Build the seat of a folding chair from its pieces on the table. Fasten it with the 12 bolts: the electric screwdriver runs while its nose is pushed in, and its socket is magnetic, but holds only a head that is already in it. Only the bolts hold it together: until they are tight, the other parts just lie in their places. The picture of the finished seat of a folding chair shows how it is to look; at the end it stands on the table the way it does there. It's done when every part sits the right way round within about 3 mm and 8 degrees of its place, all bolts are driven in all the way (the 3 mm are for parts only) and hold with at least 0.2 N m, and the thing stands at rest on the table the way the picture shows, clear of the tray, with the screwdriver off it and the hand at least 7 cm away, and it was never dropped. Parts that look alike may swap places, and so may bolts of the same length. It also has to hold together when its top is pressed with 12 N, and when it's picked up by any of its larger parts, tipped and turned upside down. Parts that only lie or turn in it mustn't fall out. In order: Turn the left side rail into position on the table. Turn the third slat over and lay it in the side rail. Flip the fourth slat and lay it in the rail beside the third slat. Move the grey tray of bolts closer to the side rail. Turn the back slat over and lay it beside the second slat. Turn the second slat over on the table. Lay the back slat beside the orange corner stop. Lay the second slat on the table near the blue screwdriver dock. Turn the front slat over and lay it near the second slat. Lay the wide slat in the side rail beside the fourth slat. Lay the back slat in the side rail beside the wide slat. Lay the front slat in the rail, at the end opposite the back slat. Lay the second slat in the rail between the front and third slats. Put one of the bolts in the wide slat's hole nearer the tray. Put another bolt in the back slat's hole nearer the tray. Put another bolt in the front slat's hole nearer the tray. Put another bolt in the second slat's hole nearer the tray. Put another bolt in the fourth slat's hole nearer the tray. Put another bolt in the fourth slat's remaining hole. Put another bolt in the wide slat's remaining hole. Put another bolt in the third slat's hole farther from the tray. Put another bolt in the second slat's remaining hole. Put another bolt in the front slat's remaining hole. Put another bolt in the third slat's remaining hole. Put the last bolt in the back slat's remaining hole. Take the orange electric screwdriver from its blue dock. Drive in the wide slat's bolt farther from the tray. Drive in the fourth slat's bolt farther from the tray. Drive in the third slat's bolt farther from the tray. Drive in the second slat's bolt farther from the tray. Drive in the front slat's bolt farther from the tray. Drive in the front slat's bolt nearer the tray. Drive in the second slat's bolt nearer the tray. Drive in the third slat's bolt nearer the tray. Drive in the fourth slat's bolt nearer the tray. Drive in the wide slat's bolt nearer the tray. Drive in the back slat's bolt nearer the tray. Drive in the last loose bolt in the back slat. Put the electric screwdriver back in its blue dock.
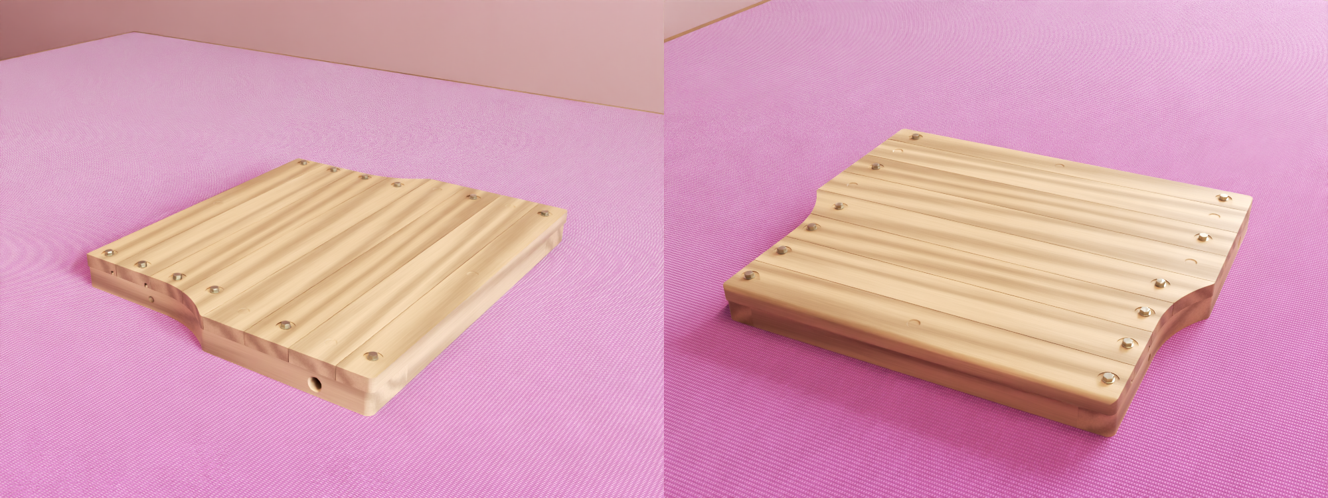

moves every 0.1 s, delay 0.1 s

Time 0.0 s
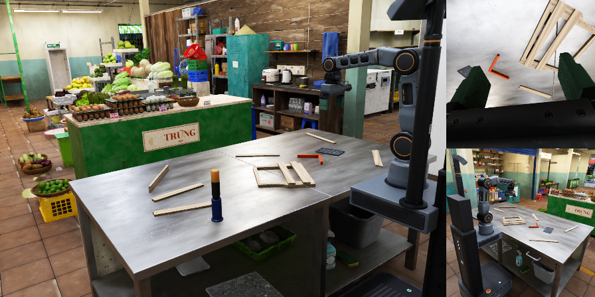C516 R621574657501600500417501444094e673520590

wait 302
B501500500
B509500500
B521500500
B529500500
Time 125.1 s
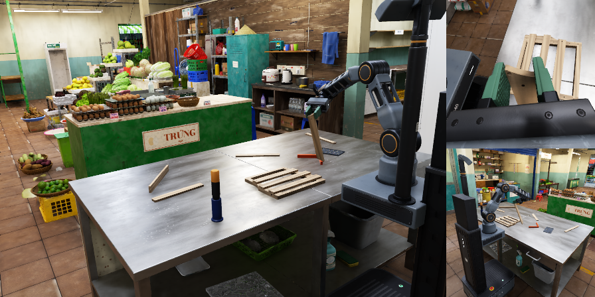C516 R598584668444542428421501562033e657532632

R458493466493505506500
R459494464493505506500
R459495463494506506500
R461496462494506506500
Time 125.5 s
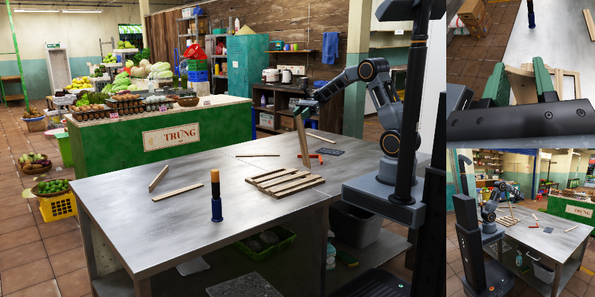C516 R580581653435528429426500567033e653529625

R463496460494505506500
R464497459494505506500
R466498458494506506500
R468500456494506506500
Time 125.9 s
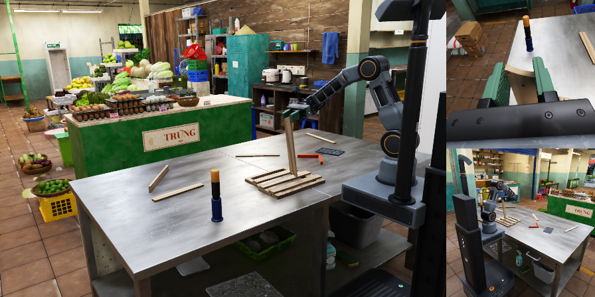C516 R565579635428516432431500572033e650527617

R470501454494506507500
R472502453494506507500
R473502453495505507500
R475504452495505507500
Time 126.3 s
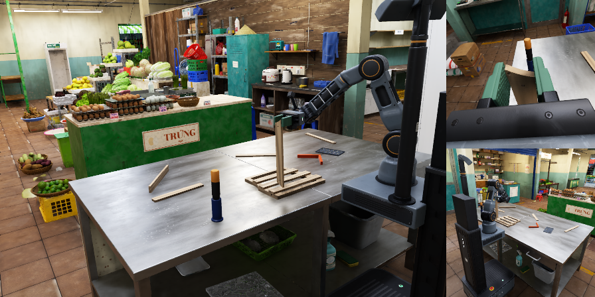C516 R552579615422502437437499578033e647526610

R477508451494505507500
R481511452494505508500
R483513454494505508500
R487516460495505508500
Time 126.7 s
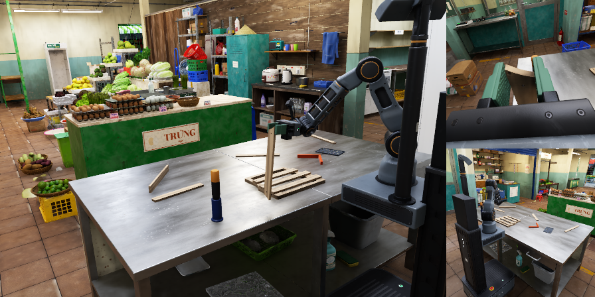C516 R543582594419487443443499582033e641527604

R492518470496503507500
R499517483497502504500
R506512496499501501500
R515509505502500497500
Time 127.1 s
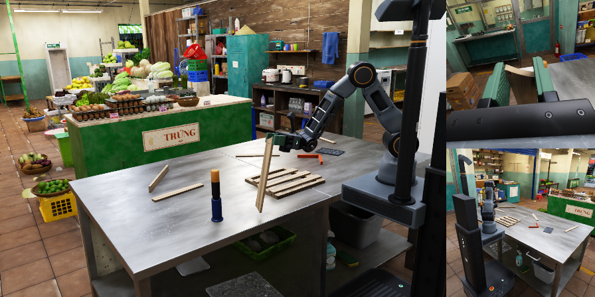C516 R541589583418477448447499585033e632531600

R521508513504499494500
R530511518506500490500
R538516522508500485500
R543521525511500481500
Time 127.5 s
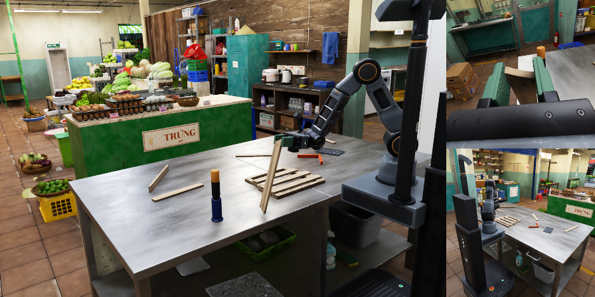C516 R552593590416489447447499585034e637528602

R543524526512500479500
R543527526513500477500
R541531524514500476500
R539535522515500475500
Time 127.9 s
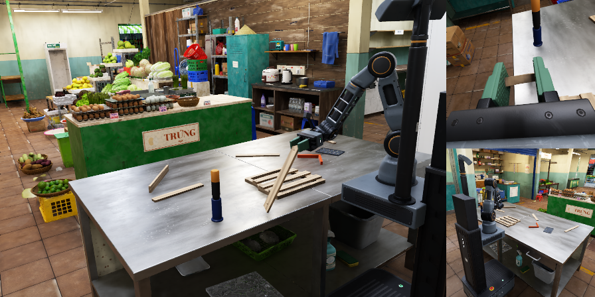C516 R570604601418524448446500584034e652523603

R536538521516500474500
R531540519516500474500
R527543517515500474500
R523545515515500474500
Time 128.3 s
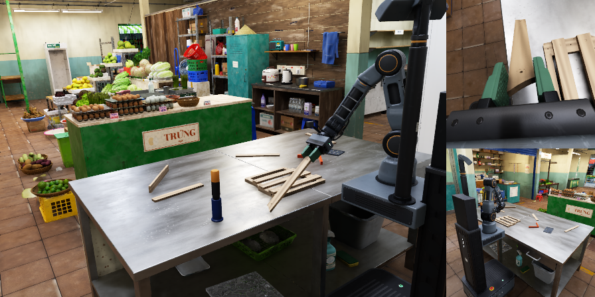C516 R585620610434562458446500584034e659521601

R520546512515500474500
R516546510515500474500
R512545509515500475500
R508540507514500478500
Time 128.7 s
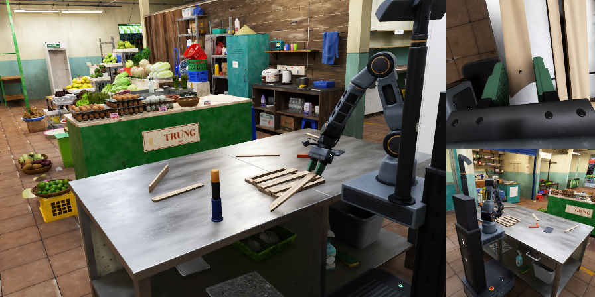C516 R593640615462589474446501584034e653523604

R506533504511500482500
R504527502509500486500
R502522502508500489500
R502517501506500491500
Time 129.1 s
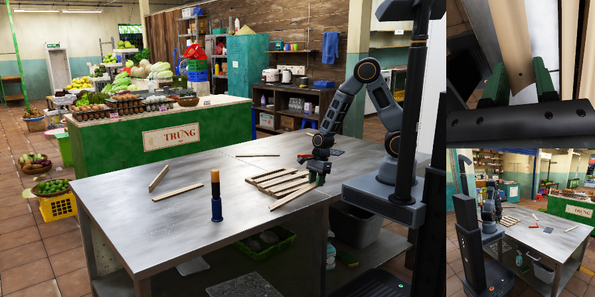C516 R595653617485598489446501584034e640528607

R502513501505501493500
R501511501504501494500
R500509501503501495500
R500508501503501495500
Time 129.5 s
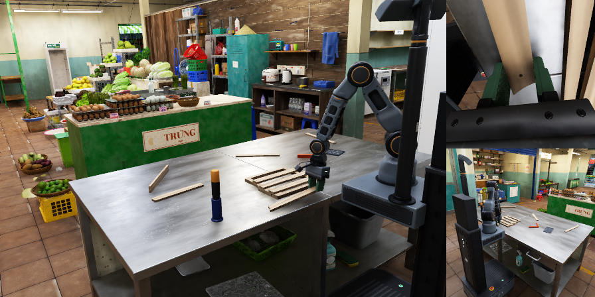C516 R596658617493600495446501584033e633531607

R501508500503501495500
R501507501503501496500
R501506501503501496500
R501505501
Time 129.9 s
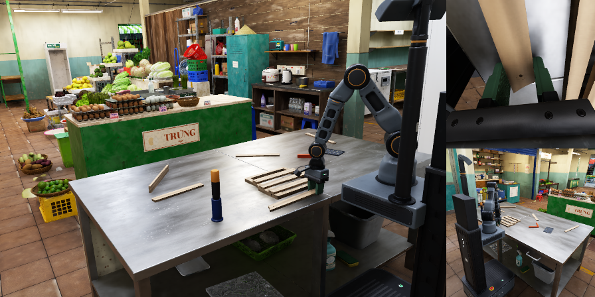C516 R596661618498600499446500584033e630533607

hold
hold
hold
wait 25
R501500500501500499515
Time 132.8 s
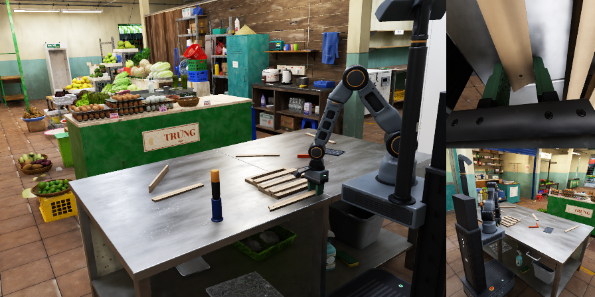C516 R596662618499600499446500584033e628534607

R501500500501501499513
hold
R500501501
R500501501500500499500
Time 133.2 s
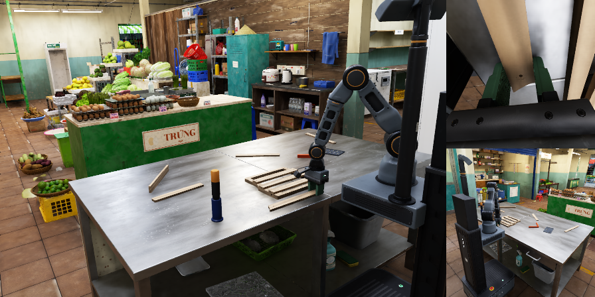C516 R596662617500600500447500585037e628534607

hold
R500499500500500499510
R499494499
R497485498
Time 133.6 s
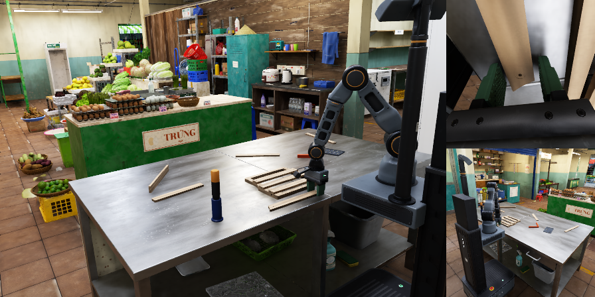C516 R596662618501600500447501585046e628534607

R487480493
R474481486
R464486479
R460492475
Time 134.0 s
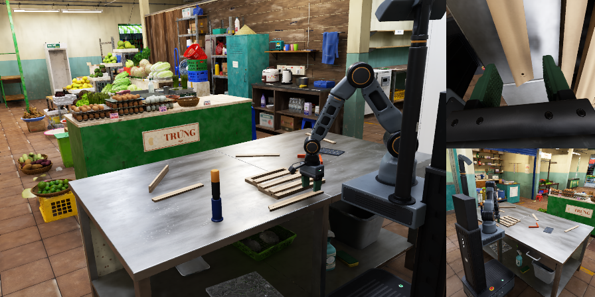C516 R588654613501600500447500585056e631532603

R459496475
R457497476
R457497476
R456497475
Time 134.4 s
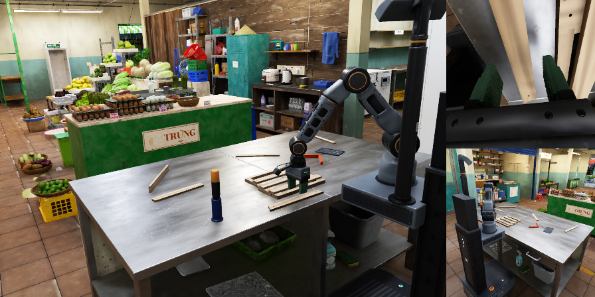C516 R570652602501600500447500585056e624536597

R457497476
R459497476
R462498478
R466499480
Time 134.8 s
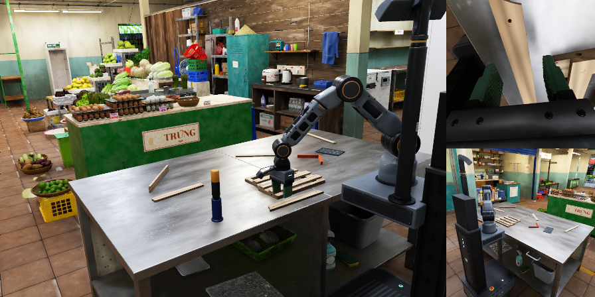C516 R552651591501600500447500585056e616543592

R475503486
R487507492
R495507497
hold
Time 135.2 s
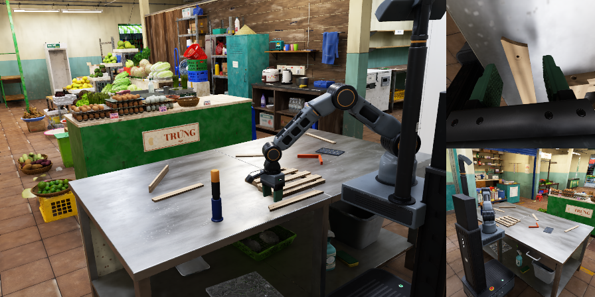C516 R543652585501600500447500585056e610550589

R500501500
hold
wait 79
R500500500500500500490
R502504501
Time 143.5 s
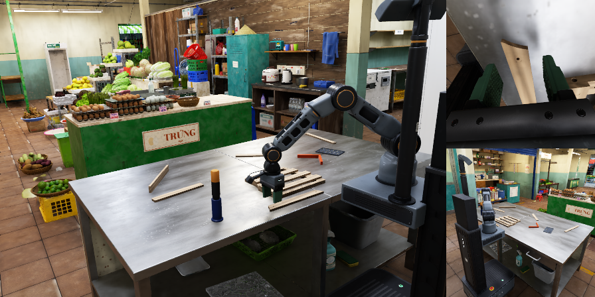C516 R543653585501600500447500585056e609551589

R507512501
R509517501
R508517501
R505513502
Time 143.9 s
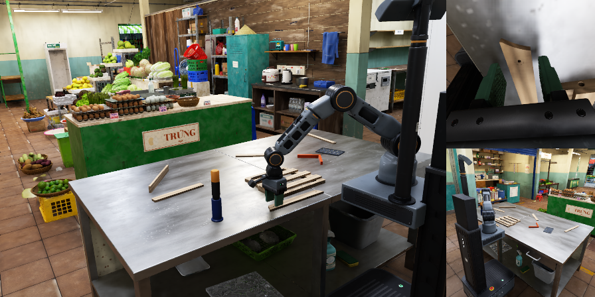C516 R546658586501600500447500585046e609552589

R502509501
R500505500
hold
hold
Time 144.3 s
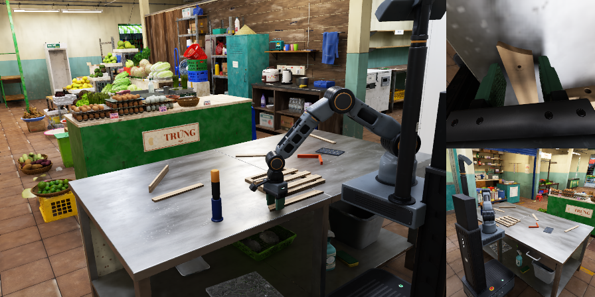C516 R546662586501600500447500585046e607553589

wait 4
R500500500500499501460
R500500500500499501460
R500500500500500500460
hold
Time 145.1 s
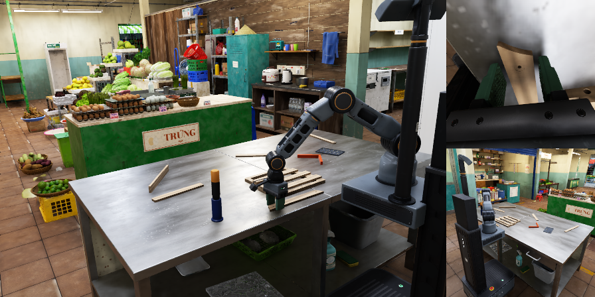C516 R546662586500600500446500584046e608553589

R500500501500500500460
R500500501500500500465
hold
hold
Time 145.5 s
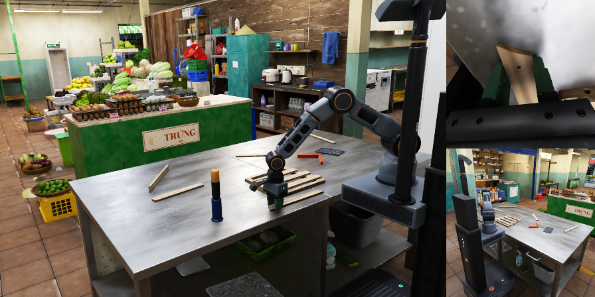C516 R546662586500600500446500584033e607553589

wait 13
R501498500
R502490501
R504480505
R513477517501500500500
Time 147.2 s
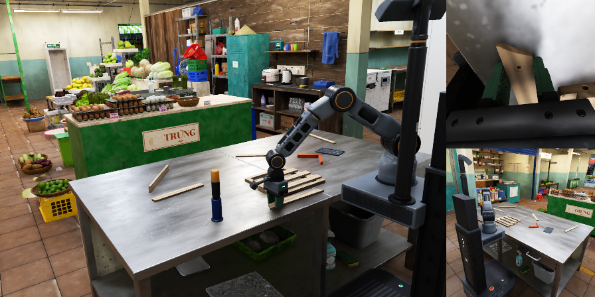C516 R547659587500600500446500584033e608552589

R523480530502499501500
R528486538502499501500
R527492541502500501500
R518496545502499501500
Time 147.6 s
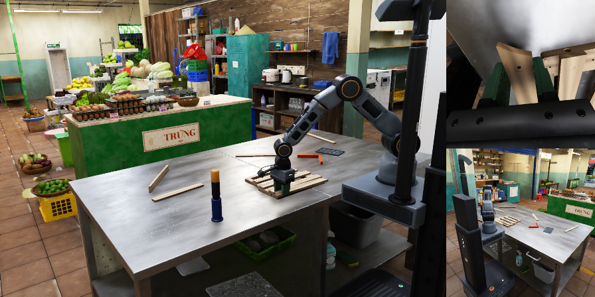C516 R556651600498600502446497584033e616543594

R507497550503499502500
R492497550
R480496547502500501500
R471497543502499501500
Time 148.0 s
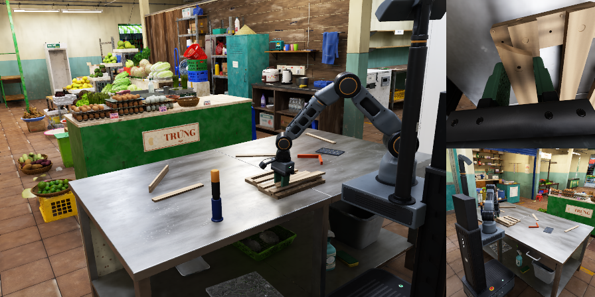C516 R556650621496600504445494583033e619541603

R468498541502499502500
R470499538502499502500
R475501533
R483505522502500501500
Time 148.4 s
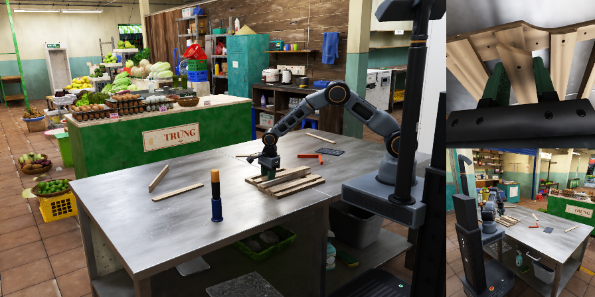C516 R543649638493600507444491582033e613550611

R490509511
R496507504
hold
hold
